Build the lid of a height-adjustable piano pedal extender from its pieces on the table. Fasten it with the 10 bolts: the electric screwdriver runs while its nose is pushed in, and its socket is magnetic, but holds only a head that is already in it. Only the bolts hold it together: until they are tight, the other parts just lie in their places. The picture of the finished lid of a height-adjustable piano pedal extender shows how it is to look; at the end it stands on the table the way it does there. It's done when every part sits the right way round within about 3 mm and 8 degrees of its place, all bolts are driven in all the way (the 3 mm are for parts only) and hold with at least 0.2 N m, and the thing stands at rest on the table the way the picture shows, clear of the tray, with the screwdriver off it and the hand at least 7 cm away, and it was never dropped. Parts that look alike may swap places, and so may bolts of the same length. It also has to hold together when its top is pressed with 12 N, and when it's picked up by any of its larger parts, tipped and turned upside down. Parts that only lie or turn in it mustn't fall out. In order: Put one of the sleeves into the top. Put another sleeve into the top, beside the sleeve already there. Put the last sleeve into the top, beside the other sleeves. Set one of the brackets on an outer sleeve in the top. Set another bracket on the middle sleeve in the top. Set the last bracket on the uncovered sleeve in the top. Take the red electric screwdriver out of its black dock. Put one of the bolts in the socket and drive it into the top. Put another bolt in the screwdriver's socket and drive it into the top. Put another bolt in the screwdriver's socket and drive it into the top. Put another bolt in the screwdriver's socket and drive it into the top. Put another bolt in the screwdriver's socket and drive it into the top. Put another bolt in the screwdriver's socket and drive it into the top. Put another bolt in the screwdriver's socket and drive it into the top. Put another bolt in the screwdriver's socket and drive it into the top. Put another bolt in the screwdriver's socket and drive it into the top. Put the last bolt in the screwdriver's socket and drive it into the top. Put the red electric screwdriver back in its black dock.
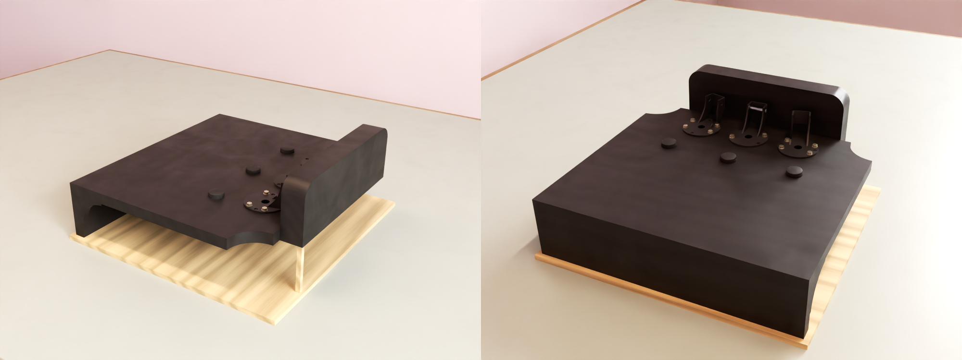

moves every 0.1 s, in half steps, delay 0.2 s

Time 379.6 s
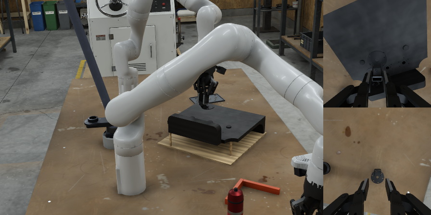C523 R589684484495598517596500527038e545574524 L536663649491599490559497419024e492540698

R499504502500500500500 L484528443500472504500
L490530465498480503500
L497530482499488502500e499512477
R499500502 L500526496
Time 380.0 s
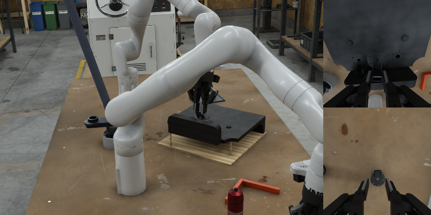C523 R589687484495598517596500527038e545575524 L532667634490599487577500436024e492544688

L498518499
L500510500
L499506502
hold
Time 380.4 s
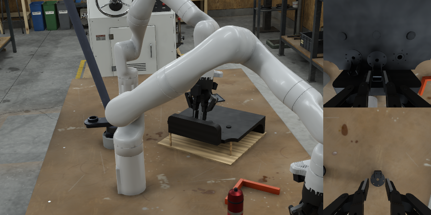C523 R589687484495598517596500527038e545575524 L532672632490599486580500440024e492546684

L502500501
hold
hold
hold
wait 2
